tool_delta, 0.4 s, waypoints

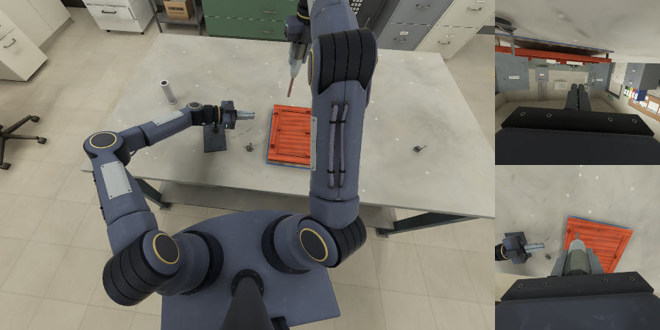R 169 403 605, 0 100 0, 99 0 14, 34. L 16 596 532, 97 18 13, -14 0 99, 2. Base. Camera 690, 0 89 45, 100 0 0

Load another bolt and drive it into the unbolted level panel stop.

R474416488500500500467 L500500500500500500498 B500500500
